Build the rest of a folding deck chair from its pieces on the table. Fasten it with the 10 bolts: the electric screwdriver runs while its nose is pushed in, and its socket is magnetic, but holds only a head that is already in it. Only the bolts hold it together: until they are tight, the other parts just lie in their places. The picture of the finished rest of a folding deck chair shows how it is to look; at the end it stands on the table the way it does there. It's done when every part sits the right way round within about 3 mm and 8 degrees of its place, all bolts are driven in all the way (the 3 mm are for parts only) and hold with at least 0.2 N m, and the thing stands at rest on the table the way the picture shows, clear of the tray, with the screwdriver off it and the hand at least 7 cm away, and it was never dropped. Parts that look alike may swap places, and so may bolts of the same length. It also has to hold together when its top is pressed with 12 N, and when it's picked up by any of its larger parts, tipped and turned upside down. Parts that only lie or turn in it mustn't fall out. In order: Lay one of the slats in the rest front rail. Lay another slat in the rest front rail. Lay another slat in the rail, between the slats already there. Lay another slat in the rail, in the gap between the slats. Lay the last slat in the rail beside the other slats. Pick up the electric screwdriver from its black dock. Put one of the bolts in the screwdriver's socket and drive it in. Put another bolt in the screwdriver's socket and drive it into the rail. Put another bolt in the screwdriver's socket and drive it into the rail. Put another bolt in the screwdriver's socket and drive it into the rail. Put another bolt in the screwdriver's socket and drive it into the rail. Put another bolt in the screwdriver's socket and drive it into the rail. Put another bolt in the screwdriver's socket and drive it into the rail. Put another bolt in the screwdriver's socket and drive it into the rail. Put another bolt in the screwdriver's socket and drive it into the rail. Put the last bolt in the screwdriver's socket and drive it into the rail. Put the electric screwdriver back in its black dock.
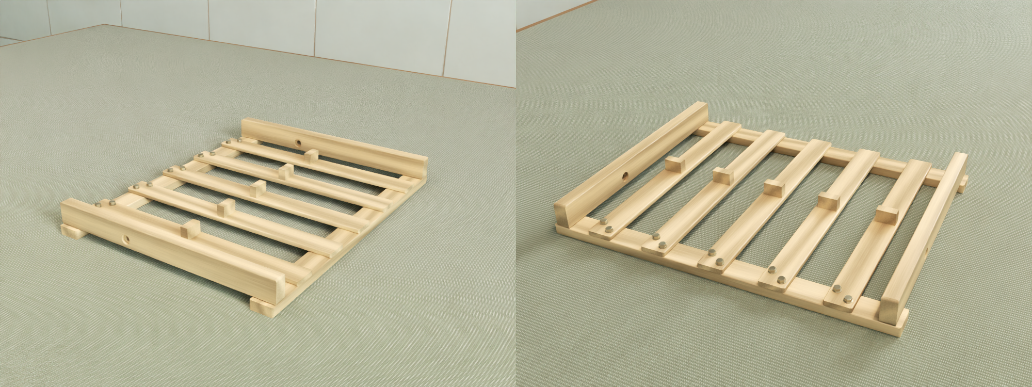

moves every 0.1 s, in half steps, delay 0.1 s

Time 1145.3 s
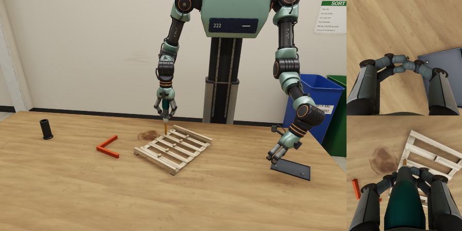C525 R491618502498600498597501475021t500480645i512520646m488517646e493562583 L601638434459591498570533563000t500506628i512495629m488496629e634560510

L453492508543434515500
L453490508543436515500
L453490508545438513500
L453490508547438513500
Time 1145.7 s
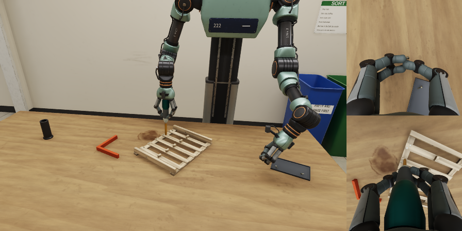C525 R491618502498600498597501475021t500480645i512520646m488517646e493562583 L592636435448586503529514595000t500506628i512495629m488496629e631559508

L453490508549440512500
L453492508553440512500
L455492507553442512500
L455492507552446510500
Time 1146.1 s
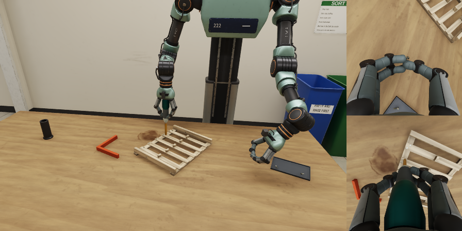C525 R491618502498600498597501475021t500480645i512520646m488517646e493562583 L580634436438578508482476595000t500506628i512495629m488496629e628558505

L459492507548452508500
L468492505537464506500
L483496505523478504500
L490496502511490502500
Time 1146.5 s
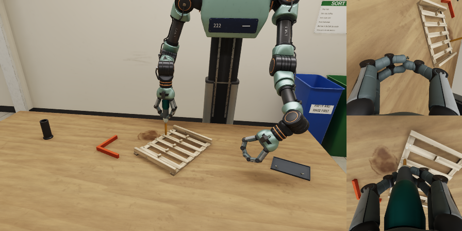C525 R491618502498600498597501475021t500480645i512520646m488517646e493562583 L573633437431571511458448574000t500506628i512495629m488496629e625556503

hold
hold
Rt500523490
hold
hold
hold
hold
hold
hold
hold
hold
hold
hold
hold
hold
Rm500485494
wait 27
R499500504502500498500
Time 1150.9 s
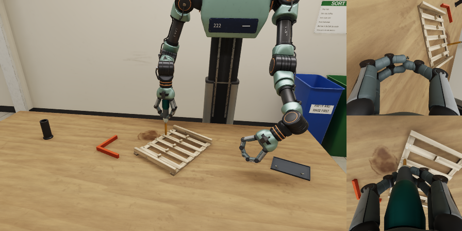C525 R491618502498600498597501475021t500480645i512520646m488517646e493562583 L572633437430571511456446572000t500506628i512495629m488496629e625555502

R493494505499500494500
R481496509495500485500
R470502513494500475500
R462504516493500467500
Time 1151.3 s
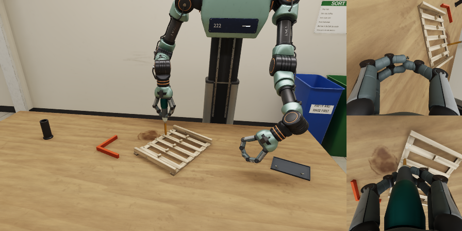C525 R489617503505600497597494475021t500480645i512520646m488517646e486559584 L572633437430571511456446572000t500506628i512495629m488496629e625556502

R460506517492500463500
R460510517490500461500
R462512514490500463500
R466512514493500467500
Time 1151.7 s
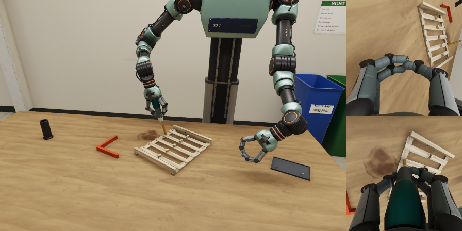C525 R482619505530595490592468477021t500480645i512520646m488517646e461541587 L572633437430571511456446572000t500506628i512495629m488496629e625556502

R470512513493500471500
R479508509494500477500
R487502508497500484500
R493492505499500492500
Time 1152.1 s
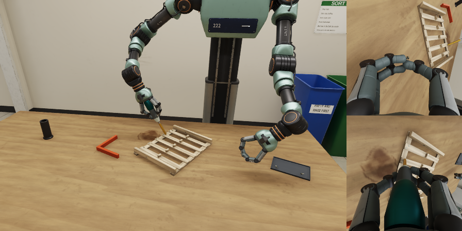C525 R476621506547587485584450479021t500480645i512520646m488517646e454534586 L572633437430571511456446572000t500506628i512495629m488496629e625556502

R499484504
R502482502
R506482499
R515478490500500498500
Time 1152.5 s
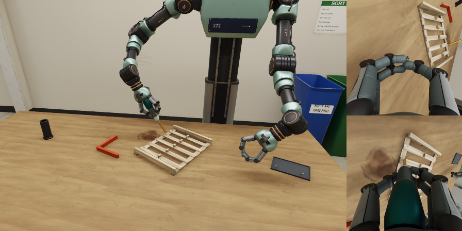C525 R476619507549586485583449479021t500480645i512520646m488517646e452531586 L572633437430571511456446572000t500506628i512495629m488496629e625556502

R525472478
R540470461502500498500
R554472447503498495500
R563474437
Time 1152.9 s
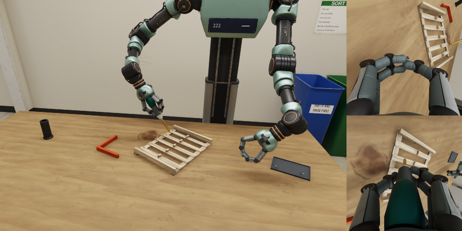C525 R481614501551585486582447479021t500480645i512520646m488517646e453533584 L572633437430571511456446572000t500506628i512495629m488496629e625556502

R570472430501498496500
R570474430501500496500
R570474430503500495500
R570476430503500495500
